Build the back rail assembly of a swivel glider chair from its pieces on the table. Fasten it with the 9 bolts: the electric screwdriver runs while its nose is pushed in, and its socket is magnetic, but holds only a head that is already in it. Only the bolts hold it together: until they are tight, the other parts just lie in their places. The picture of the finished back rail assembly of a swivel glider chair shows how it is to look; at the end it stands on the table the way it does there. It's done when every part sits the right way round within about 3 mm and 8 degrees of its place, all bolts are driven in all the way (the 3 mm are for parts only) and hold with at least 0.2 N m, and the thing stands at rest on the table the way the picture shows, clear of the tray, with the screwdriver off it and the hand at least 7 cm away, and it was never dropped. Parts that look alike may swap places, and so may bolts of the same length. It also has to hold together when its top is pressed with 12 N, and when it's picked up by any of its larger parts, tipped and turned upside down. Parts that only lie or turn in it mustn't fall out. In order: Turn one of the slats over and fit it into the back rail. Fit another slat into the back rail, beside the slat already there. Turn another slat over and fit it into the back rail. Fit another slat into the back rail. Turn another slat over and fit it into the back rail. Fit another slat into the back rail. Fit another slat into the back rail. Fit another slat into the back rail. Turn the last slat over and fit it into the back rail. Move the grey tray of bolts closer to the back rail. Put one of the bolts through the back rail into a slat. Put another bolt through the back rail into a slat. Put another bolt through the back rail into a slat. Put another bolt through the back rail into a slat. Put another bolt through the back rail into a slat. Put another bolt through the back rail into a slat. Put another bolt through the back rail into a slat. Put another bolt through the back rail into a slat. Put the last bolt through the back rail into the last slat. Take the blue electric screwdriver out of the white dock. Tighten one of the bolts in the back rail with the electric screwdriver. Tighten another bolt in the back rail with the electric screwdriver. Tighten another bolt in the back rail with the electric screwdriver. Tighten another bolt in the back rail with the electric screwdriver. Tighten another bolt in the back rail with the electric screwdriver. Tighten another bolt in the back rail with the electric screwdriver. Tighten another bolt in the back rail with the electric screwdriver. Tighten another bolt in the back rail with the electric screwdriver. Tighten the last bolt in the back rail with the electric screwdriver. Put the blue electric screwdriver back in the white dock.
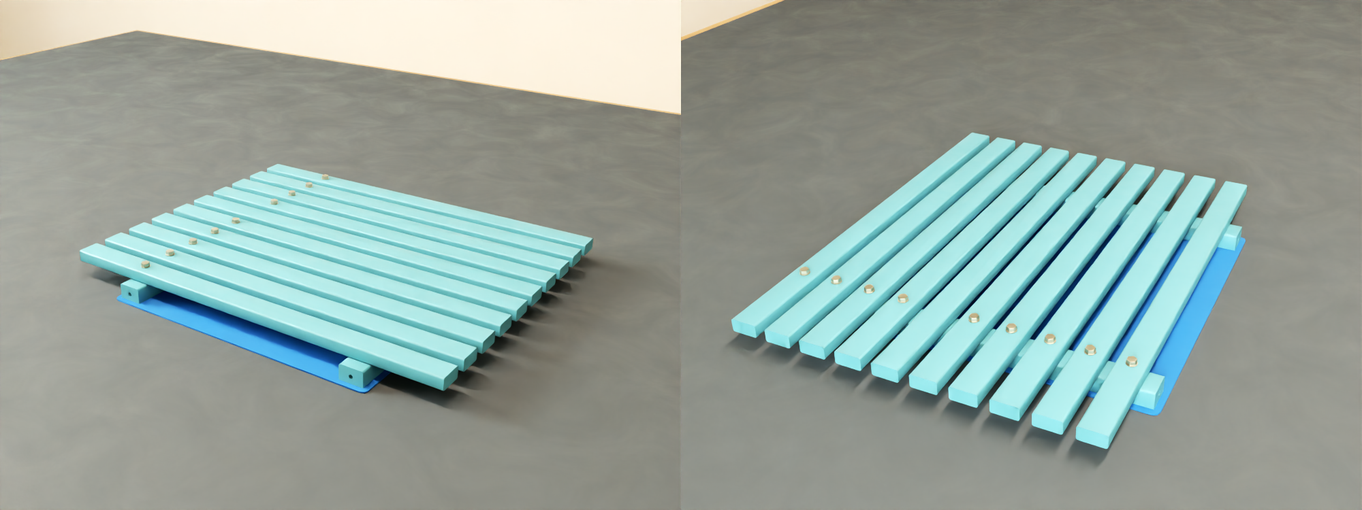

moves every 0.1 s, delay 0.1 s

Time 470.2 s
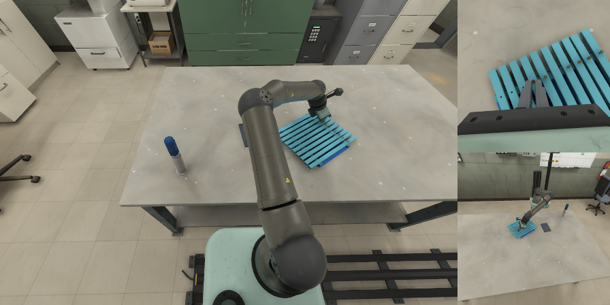C555 R617660412551585512522500402006e519584350

R500502499
R501502498
Re499504501
R501501501
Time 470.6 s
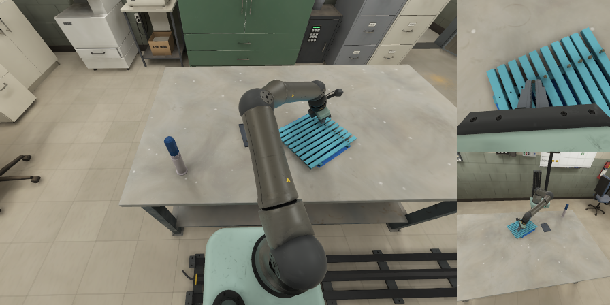C555 R617661411551585511522500402006e519584350

hold
R501500499
R500501499
R499501501
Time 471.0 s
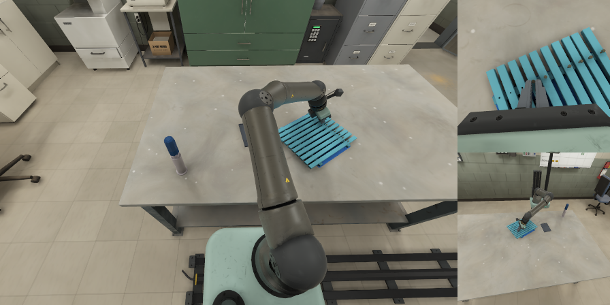C555 R617661411551586511522500402006e519585350

R499501501
hold
hold
hold
hold
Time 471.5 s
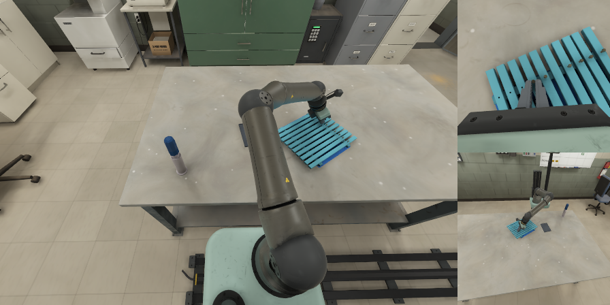C555 R617662412551585511522500402006e519586351

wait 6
R501500500499500501500
hold
hold
hold
hold
hold
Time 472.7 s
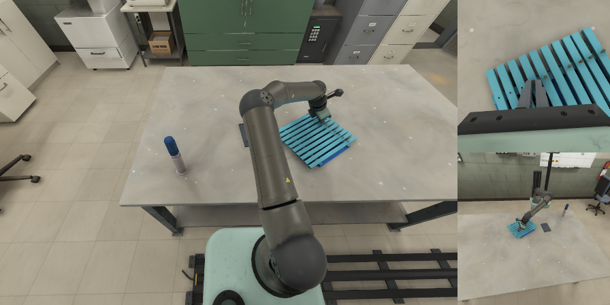C555 R617662412550586511522499402006e519586351

hold
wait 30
R500500500500500500516
hold
hold
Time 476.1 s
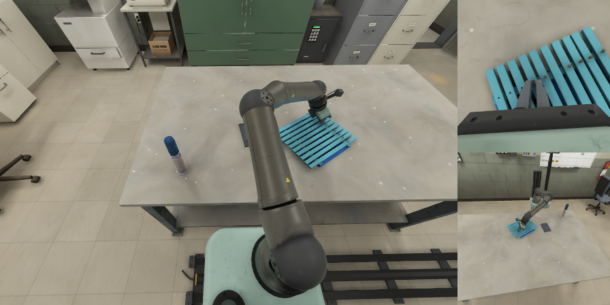C555 R617662412550586511522499402021e519586351

hold
hold
R499497499
R497492499500500500496
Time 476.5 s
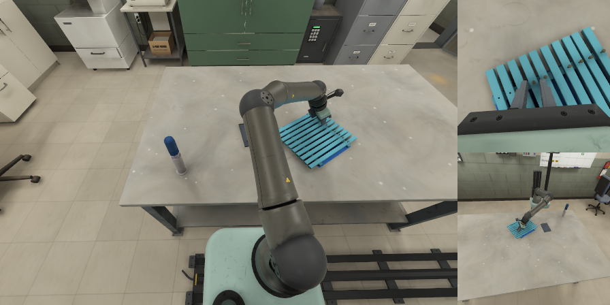C555 R617662411550586511522499402022e519586351

R490485498500500501500
R482481496499500503500
R470481492499500504500
R460485488499501506500
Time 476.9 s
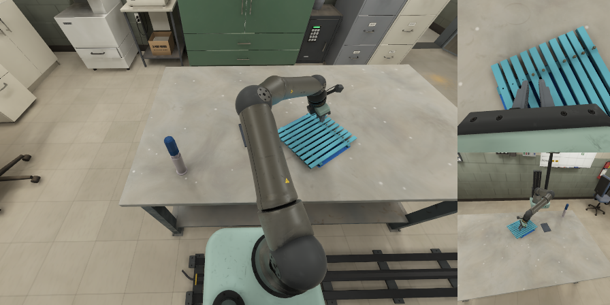C555 R611655410547587510522499402018e516581349

R454487486499501508500e474480483
R453489485498501508500
R451493486498500508500
R451496487498500508500
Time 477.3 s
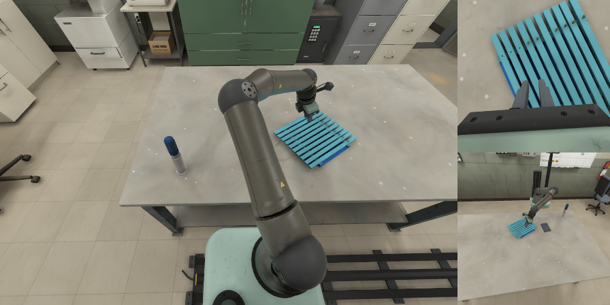C555 R591649404538592509521500402018e505572341

R451499487498501508500
R450501486498501508500e478488482
R451502486498500508500
R452504486498500508500
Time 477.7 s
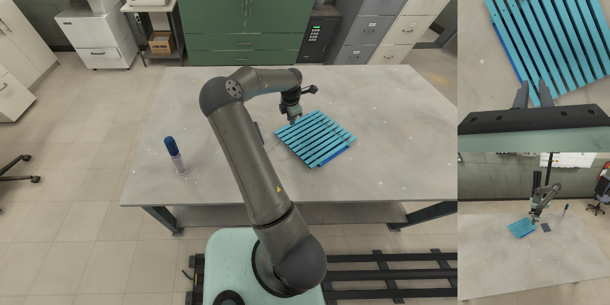C555 R569649398527596506521501402018e495565333

R452506486498501508500
R452506486498501509500e484493482
R452508486498501509500
R453511486498500508500
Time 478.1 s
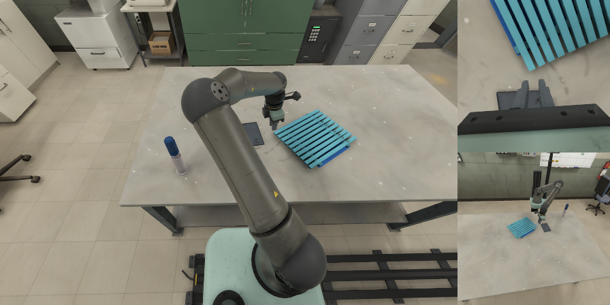C555 R548651392514599504520501402018e488560324

R453512487498500508500
R454512487498501508500
R460515488499501507500e489500489
R469517491499500505500
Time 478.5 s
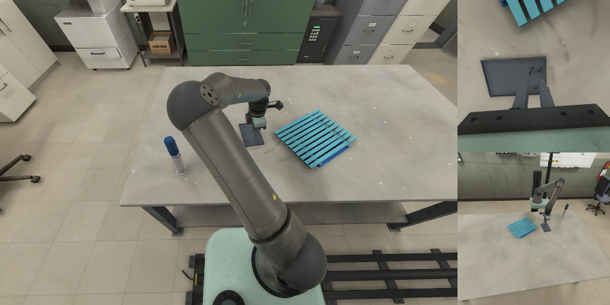C555 R527657387503600501519501402018e483557318

R481515494499500503500
R492511498
R499506499500500501500
hold
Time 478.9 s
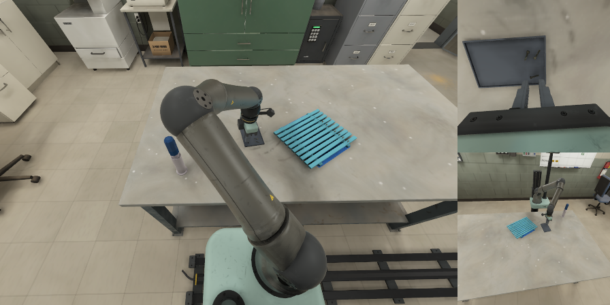C555 R520663385499600501519501402018e480559316

R500500500
hold
hold
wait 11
R500500500500500500482
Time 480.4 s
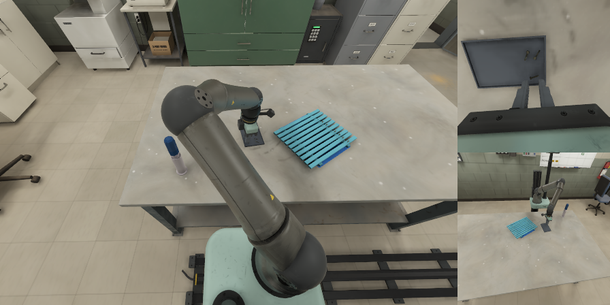C555 R520663385499600500519501402018e480559316

R501502500
R501504501
R501505501
R500504500
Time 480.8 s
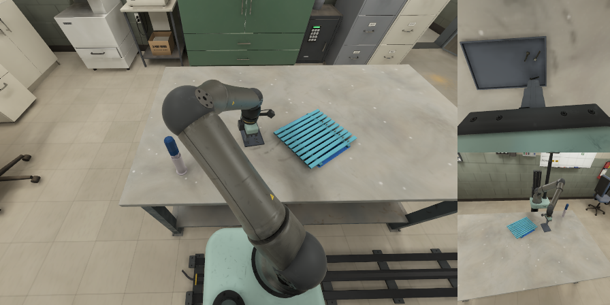C555 R521664385499600500519501402000e480559317

R499504500
R499504501
R500503501
R501502500
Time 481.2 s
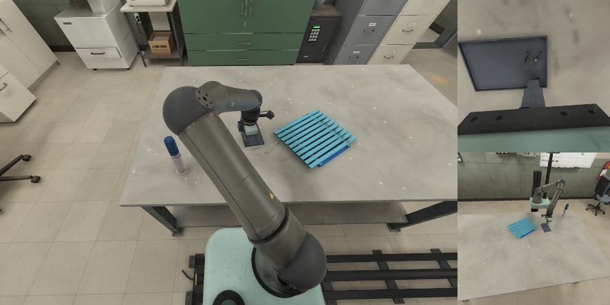C555 R521666385499600500519501402000e480560318

R500502500
R500502500
R500502500
R500503500
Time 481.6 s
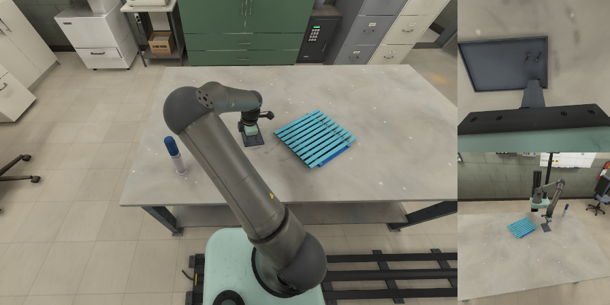C555 R521666385499600501519501402000e480561318

R500500500
hold
hold
hold
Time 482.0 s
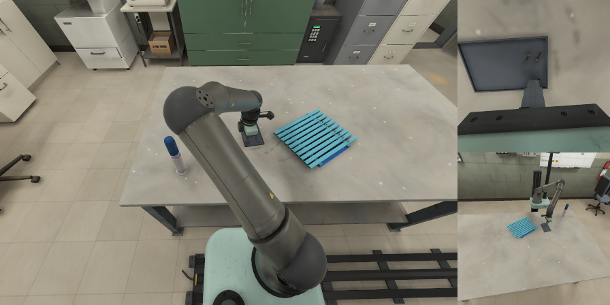C555 R521666385499600501519501402000e480561318

hold
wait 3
R501501500
R503501500
R506501501
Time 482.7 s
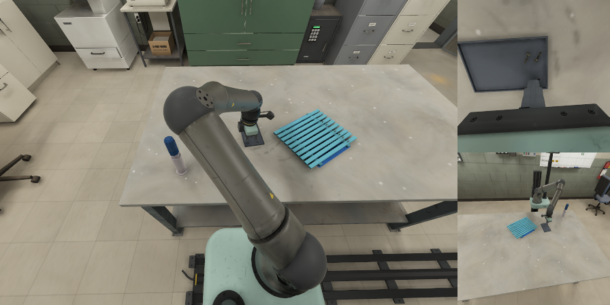C555 R521666385499600501519501402000e480561318

R508501502
R508501502
R507500501
R507500501
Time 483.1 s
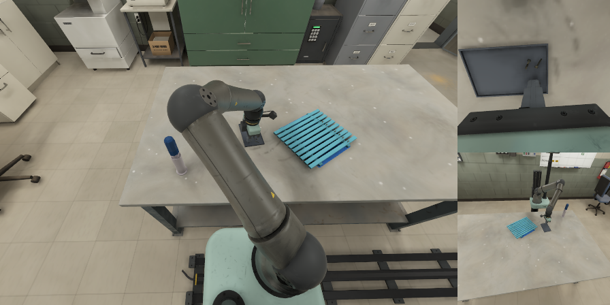C555 R524666386498600501519501402000e482561320

R506499501
R503495501
R500491501500500500518
R500491500
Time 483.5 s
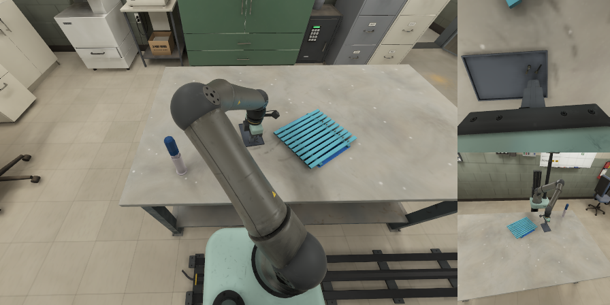C555 R526665386498600500519501402000e483560320

R500493499
hold
R500499500
hold
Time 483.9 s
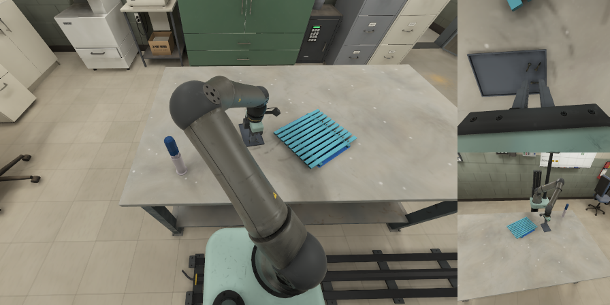C555 R526662386498600500519501402018e483558319

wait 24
R500499500
R500494500
R500489500499499500500
R500485499497495500500
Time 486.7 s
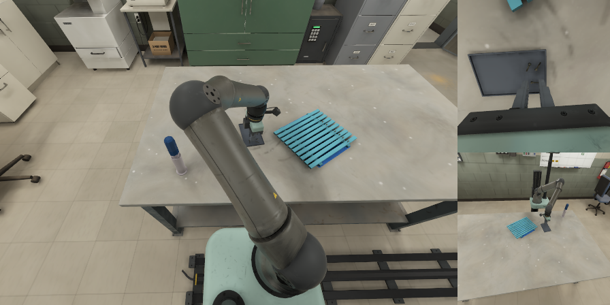C555 R526661386498600500519501402018e484558319

R500486499493489501500
R499492500489482502500e507506511
R499498501486478502500
R499501500484475504500
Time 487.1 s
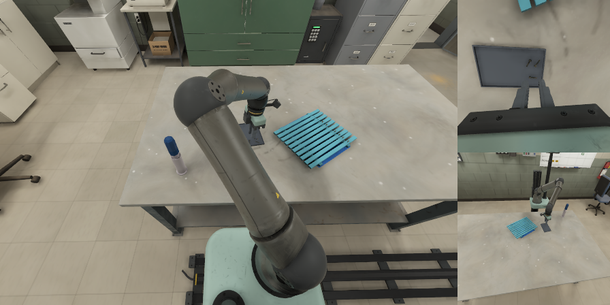C555 R526656386498600490535492407018e486557320

R499502499484475506500
R499503499484476507500
R499502499483476509500
R499502500483476510500
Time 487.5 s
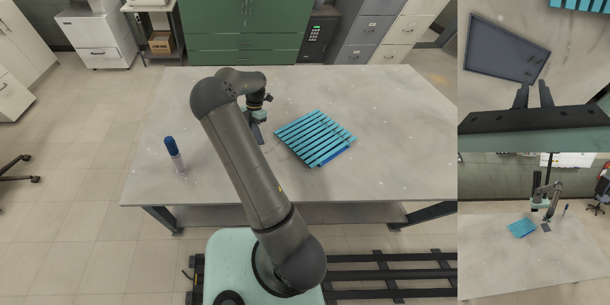C555 R525656385498594466567476430018e492563329

R499502500484477512500e514521521
R498503499484478513500
R499503499484479514500
R499502499484480516500
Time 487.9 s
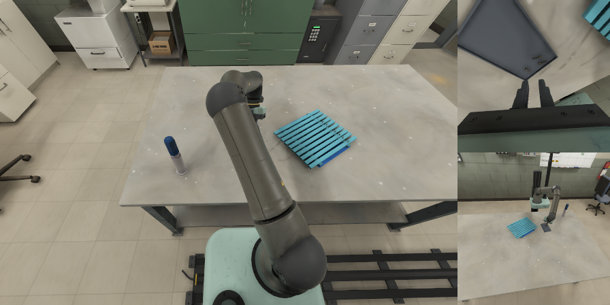C555 R524657384499582443591477465018e499572339

R499503499484482516500
R499506500486486514500
R499509500490490511500
R500509500495494506500
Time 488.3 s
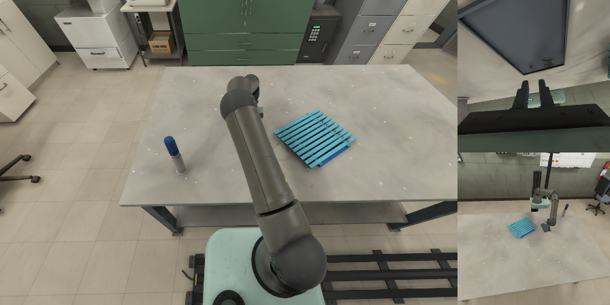C555 R524658384500567426600495495018e507582346

R499508500498498502500
R500505500
hold
hold
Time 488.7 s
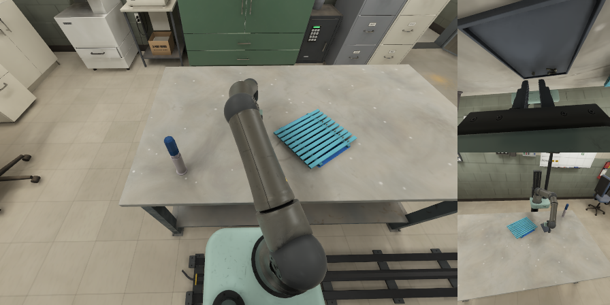C555 R524662384500563422600501500018e509587348

hold
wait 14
R500501500500500500495
R500503500
R500504500
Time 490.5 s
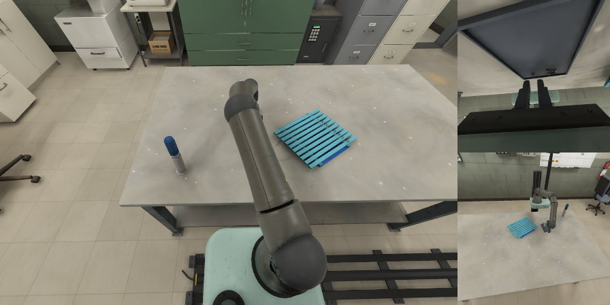C555 R524662384500563423600500500013e509587348

R501505500
R501505500
R500504500
R499503500
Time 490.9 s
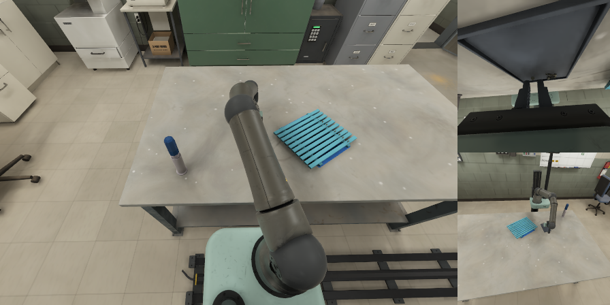C555 R524664384500563423600500500013e509588349

R499503500
hold
R500502500
R500502500
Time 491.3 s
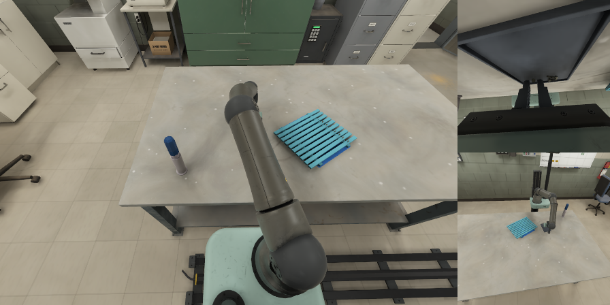C555 R524665384500563423600500500013e509589349

R500502500
R500502500
hold
R500500500
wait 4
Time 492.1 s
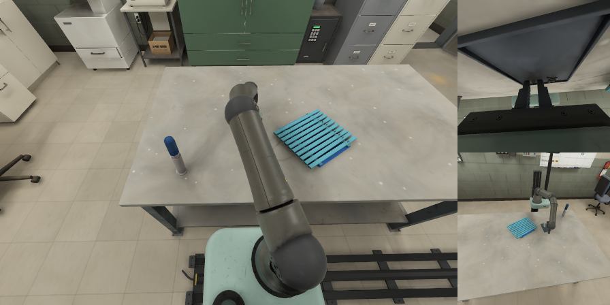C555 R524665384500563423600500500013e509589349

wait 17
R500500500500500500487
hold
hold
hold
hold
hold
R500499500
R501495500
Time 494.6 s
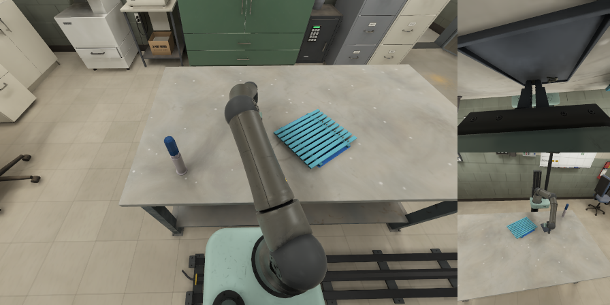C555 R524665384500563423600500500006e509589349

R503490499501500499500
R511484496504502496500
R521479493507504492500
R535480490511506487500
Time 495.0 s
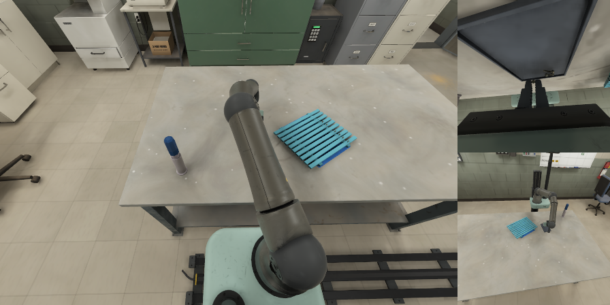C555 R526661383501565424600498499006e508584347

R543484490515508484500
R548485493517509483500e493469482
R550486498517510482500
R551488503518511482500
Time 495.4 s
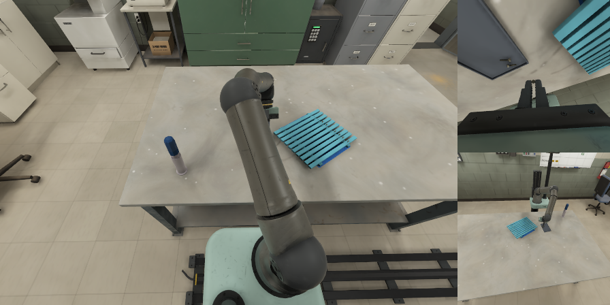C555 R544654379508579439596478484006e506569340

R552490507519512484500
R552493510519512485500e503492496
R552496513520512486500
R551499517520512486500
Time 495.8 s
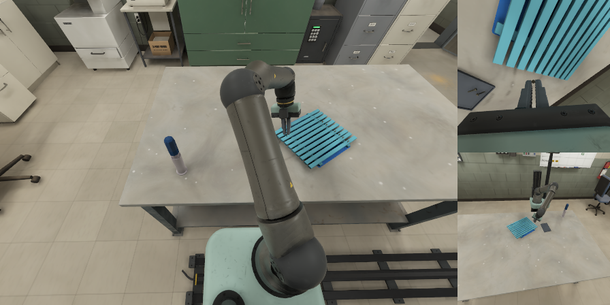C555 R566650382519589459584463460006e507563337

R550499521521513487500
R547500526522513489500e509507508
R545501529522513490500
R543504533522513490500
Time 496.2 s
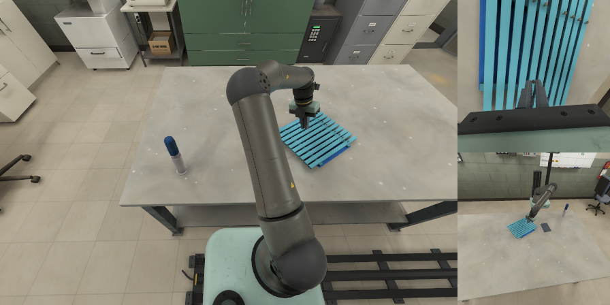C555 R588650390531594483566466433006e511564339

R541507536523513491500
R536509539523512493500
R531511539522511494500
R523514533519509495500
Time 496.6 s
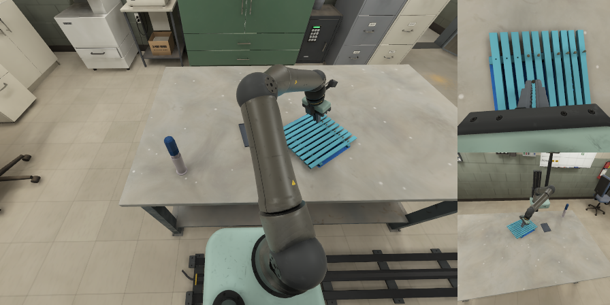C555 R606652406542591506547484413006e517570344

R515515525514506496500
R506513515508503498500
R501511506
hold
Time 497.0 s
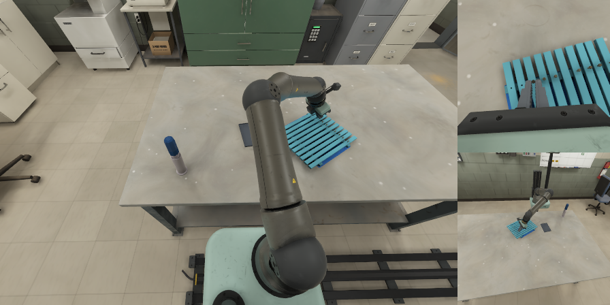C555 R614658416548585520537500407006e521577348

R500502501
hold
hold
hold
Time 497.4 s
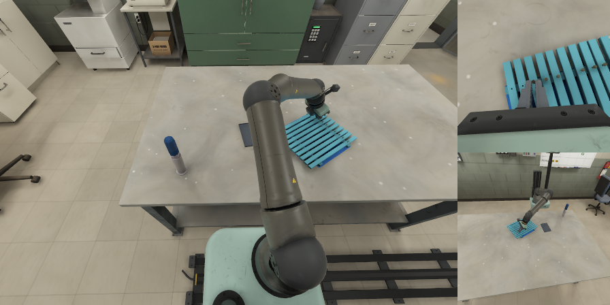C555 R614659417548585520538501407006e521577348

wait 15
R499501500
R499503499501500499500
R499505499
R500504500
R501503500
